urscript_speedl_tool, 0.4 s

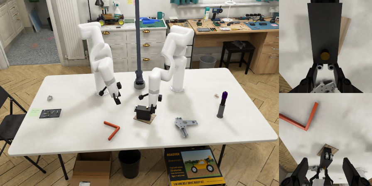R -164 982 1329, 29 96 2, -6 0 100, 80. L 84 1069 1323, 0 100 0, 25 0 97, 41. Camera 1938, -1 58 82, 100 2 0

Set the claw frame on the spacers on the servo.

speedl(in_tool([0.000, 0.000, 0.000, 0.00, 0.00, 0.00]), a=5) # right
rq_move(25) # right
speedl(in_tool([0.000, 0.000, -0.001, 0.00, 0.00, 0.00]), a=5) # left
rq_move(115) # left
